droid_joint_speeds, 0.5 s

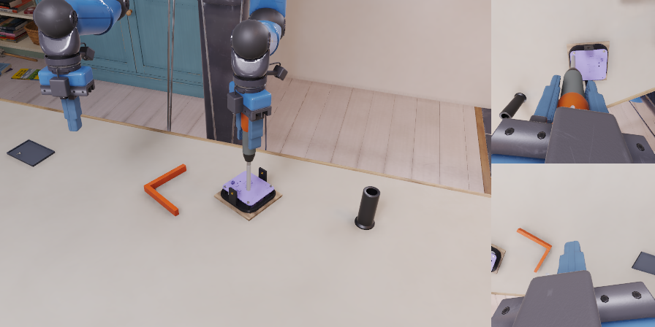R joints -15 30 81 0 -101 0, 623 -70 257, 16 4 -99, 26 -97 0, 0. L joints 10 12 102 0 -110 -51, 508 289 220, 7 1 -100, -65 -75 -6, 37. Torso joints 791. Base. Camera 1296 537 807, -74 -24 -62, -31 95 0

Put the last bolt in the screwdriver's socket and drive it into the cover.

[0.16, -0.16, 0.09, 0.01, 0.03, 0.09, 0.85, 0.00, 0.00, 0.00, 0.00, 0.00, 0.00, 0.71, 0.000, 0.000, 0.000, 0.000]
